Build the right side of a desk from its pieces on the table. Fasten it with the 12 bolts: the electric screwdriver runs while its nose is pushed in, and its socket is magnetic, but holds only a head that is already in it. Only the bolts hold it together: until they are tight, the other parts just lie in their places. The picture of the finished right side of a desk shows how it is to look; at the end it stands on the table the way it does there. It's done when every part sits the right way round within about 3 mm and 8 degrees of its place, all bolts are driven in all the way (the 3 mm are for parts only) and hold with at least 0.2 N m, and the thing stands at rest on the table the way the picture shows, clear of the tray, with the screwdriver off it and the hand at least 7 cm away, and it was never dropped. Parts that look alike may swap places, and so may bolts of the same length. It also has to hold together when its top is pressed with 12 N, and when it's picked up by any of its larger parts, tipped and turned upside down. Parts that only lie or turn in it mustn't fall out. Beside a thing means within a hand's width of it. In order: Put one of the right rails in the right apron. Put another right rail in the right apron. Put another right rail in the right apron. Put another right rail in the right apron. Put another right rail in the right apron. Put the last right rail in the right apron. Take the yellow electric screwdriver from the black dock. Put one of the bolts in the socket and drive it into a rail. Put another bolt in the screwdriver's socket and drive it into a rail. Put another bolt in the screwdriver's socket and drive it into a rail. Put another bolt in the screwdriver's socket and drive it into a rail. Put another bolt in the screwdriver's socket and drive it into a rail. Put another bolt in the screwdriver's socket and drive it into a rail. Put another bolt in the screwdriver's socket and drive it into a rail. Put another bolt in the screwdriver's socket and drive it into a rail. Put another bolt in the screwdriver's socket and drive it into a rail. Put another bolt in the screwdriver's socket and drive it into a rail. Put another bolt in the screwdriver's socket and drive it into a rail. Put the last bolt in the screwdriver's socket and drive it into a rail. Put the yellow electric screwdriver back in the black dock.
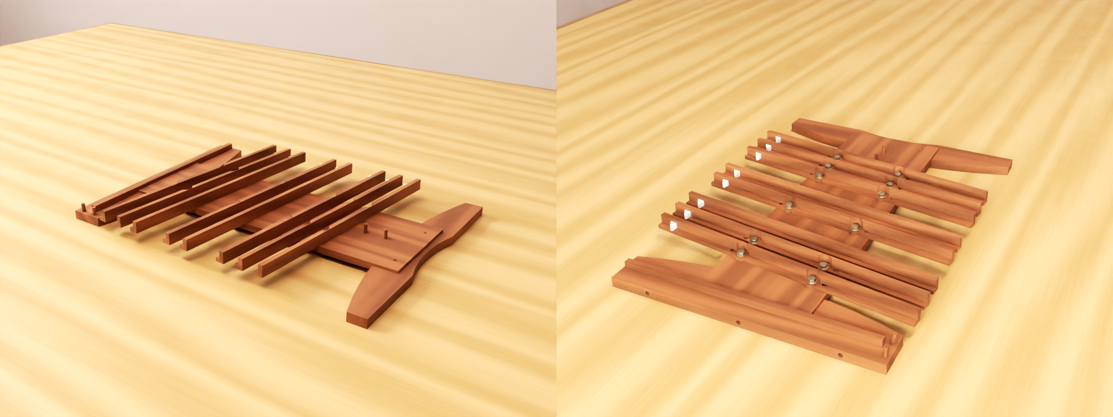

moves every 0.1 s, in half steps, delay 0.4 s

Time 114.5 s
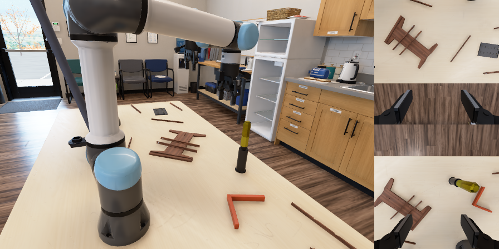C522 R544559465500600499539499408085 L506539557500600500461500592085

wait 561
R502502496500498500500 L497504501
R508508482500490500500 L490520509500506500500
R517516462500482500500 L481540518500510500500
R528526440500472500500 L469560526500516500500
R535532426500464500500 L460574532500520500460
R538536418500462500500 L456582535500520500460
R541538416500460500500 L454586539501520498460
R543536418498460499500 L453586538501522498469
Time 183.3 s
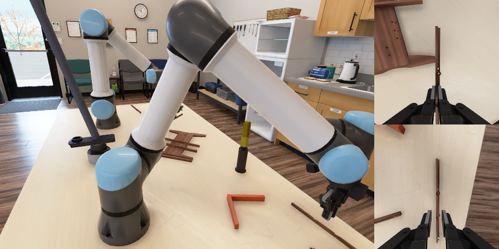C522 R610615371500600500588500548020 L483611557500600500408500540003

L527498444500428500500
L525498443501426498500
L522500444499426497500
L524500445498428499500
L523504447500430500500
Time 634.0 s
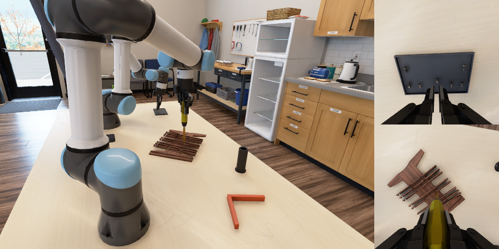C522 R500580495501600499552499414029 L447622636483598496522500402008

R497512501
hold
hold
hold
R500502500
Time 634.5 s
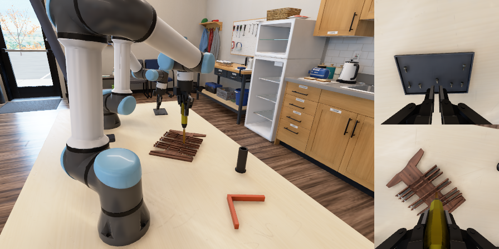C522 R500582495501600499552499414029 L447622636483598496522500402008

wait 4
R500504500
R500506500
R500508500
hold
R499506502
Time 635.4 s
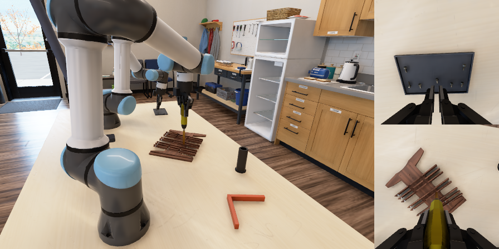C522 R500583495501600499552499414029 L447622636483598496522500402008

R499508502
R500508500502500501500
R500506500
hold
R499508502
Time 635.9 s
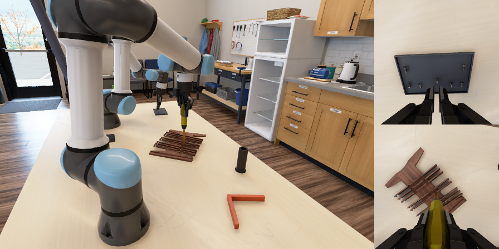C522 R500584495501600499552498414029 L447622636483598496522500402008

hold
hold
hold
R498508499
hold
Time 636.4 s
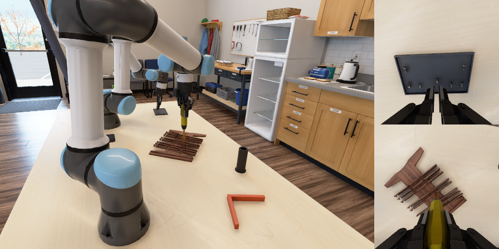C522 R500584495501600499552498414029 L447622636483598496522500402008

hold
R499508502
hold
hold
hold
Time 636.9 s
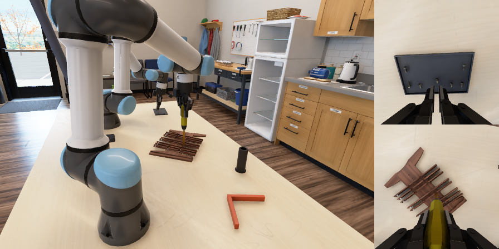C522 R500584495501600499552499414029 L447622636483598496522500402008

hold
R500508500
hold
R499510502
R497508501
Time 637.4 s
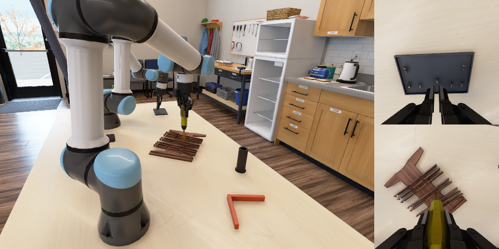C522 R500585495501600499552498414029 L447622636483598496522500402008

hold
hold
hold
R500508500
hold
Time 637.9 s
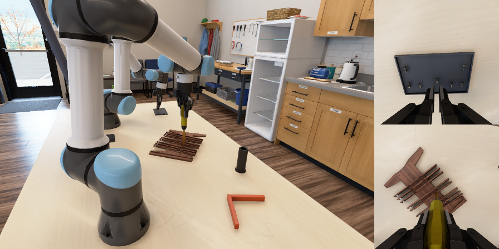C522 R500585495501600499552498414029 L447622636483598496522500402008

L500504500500496500500
L499510497500488500500
L497514497500488500500
L496514498500494500500
L498510499
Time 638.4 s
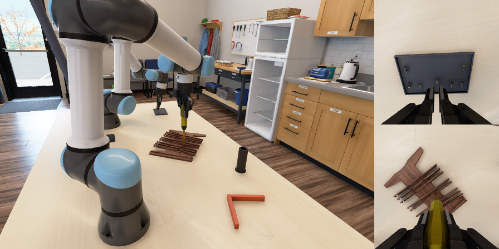C522 R500585495501600499552498414029 L447622636483598496522500403008

L501508498
R499508502 L501506498
L500506500
L499504502
hold
